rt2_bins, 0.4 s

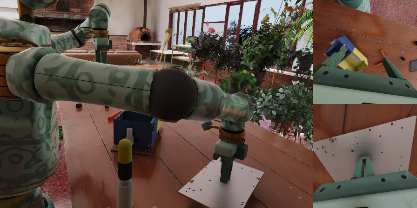R 592 -327 66, 0 0 -100, 87 49 0, 8. L 345 226 308, 0 0 -100, 0 100 0, 110. Base. Camera 159 -786 459, 39 87 -29, 92 -39 4

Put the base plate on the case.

0 127 152 143 129 128 44 255 128 128 128 128 128 128 0 128 128 128
